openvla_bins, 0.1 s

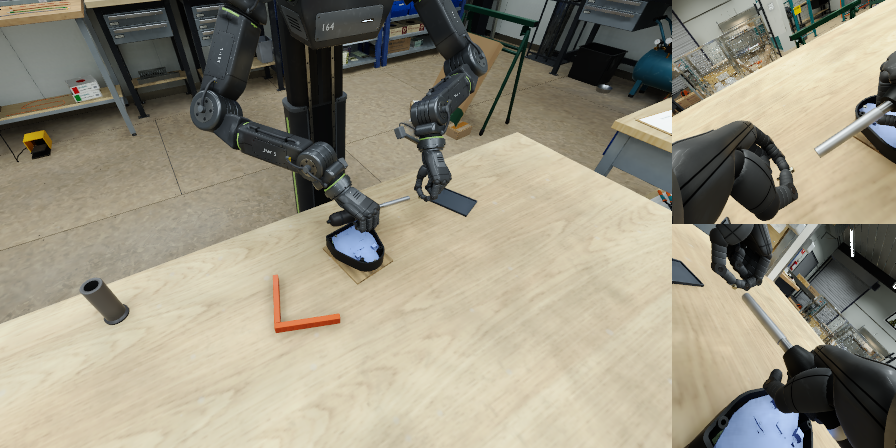R 77 15 774, 19 79 59, 82 20 -53, 0, tips 34 50 87, 16 29 61, 5 29 61, -8 26 59, -20 28 55. L 211 -63 814, -25 77 59, -48 -63 61, 0, tips 15 -33 90, 16 -43 91, 5 -37 54, -8 -36 48, -18 -34 44. Base. Camera 617, -1 -72 -70

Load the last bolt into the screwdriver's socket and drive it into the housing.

131 128 129 128 128 128 0 128 128 128 128 128 128 128 128 128 128 128 128 128 128 128 128 128 128 128 128 128 1 128 128 128 128 128 128 128 128 128 128 128 128 128 128 128 128 128 128
